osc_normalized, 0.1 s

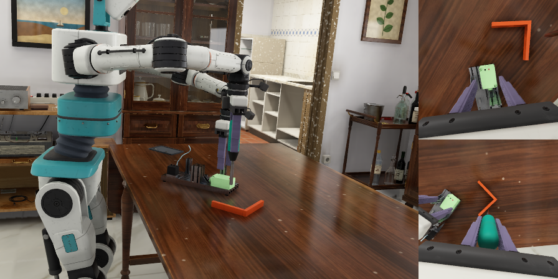R 520 -197 981, 1 0 -100, 1 -100 0, 37. L 523 -7 869, -1 -1 -100, -51 -86 1, 61. Base. Camera 319 -1539 1292, 9 97 -21, 99 -8 7

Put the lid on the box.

[0.000, 0.000, 0.000, 0.000, 0.000, 0.000, 0.99, -0.004, 0.004, 0.018, 0.000, 0.000, 0.000, 0.05, 0.000, 0.000, 0.000]
